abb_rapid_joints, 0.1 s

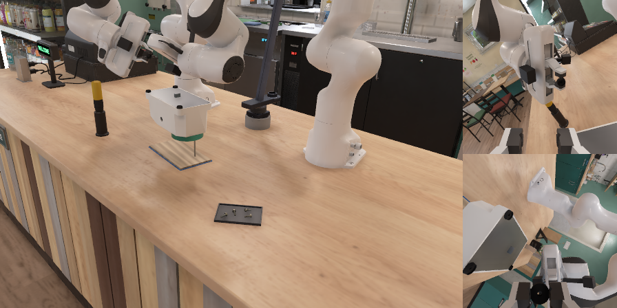R joints 3 -7 1 144 57 91 -73, 388 -159 299, -47 80 -36, -48 11 87, 16. L joints 17 -6 10 148 113 74 2, 418 -9 330, 0 -100 0, -84 0 -54, 30. Camera 1115 960 547, -65 -64 -42, -71 70 2
T_ROB_R: MoveAbsJ [3.0,-7.5,1.2,143.6,57.2,91.1,-72.9], vmax, fine, tool0;
T_ROB_R: g_MoveTo 16.5;
T_ROB_L: MoveAbsJ [17.4,-6.1,10.3,148.4,113.2,74.5,2.1], vmax, fine, tool0;
T_ROB_L: g_MoveTo 30.0;

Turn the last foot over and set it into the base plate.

T_ROB_R: MoveAbsJ [6.0,-5.9,3.6,141.7,66.3,89.3,-75.1], vmax, fine, tool0;
T_ROB_R: g_MoveTo 0.0;
